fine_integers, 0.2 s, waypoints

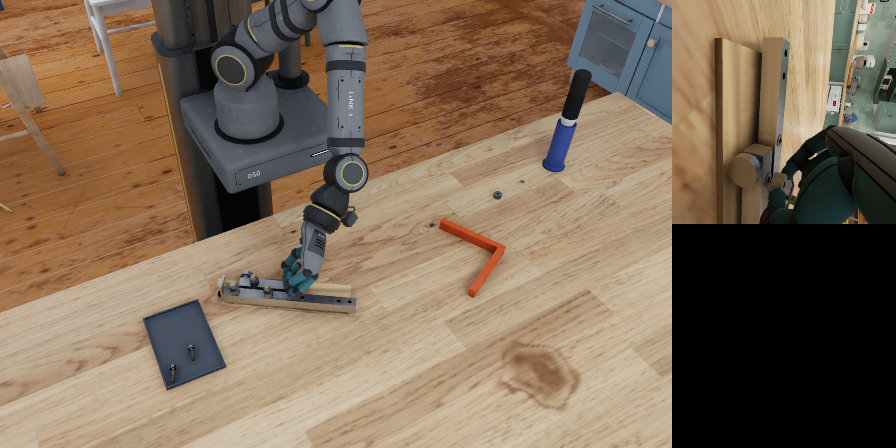R 478 -121 36, -24 -66 -71, 94 -34 -1, 5, tips 14 27 90, 15 52 91, 5 38 54. Base. Camera 1116 -384 846, -62 36 -70, 49 87 1
47794,-12070,3572,20940,14724,-8697,513,1437,2693,9030,1496,5164,9101,519,3768,5388,0,0,0

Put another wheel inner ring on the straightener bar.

47812,-12144,3249,20939,14740,-8671,0,1474,3073,8896,1548,4791,9030,519,3718,5450,0,1,0
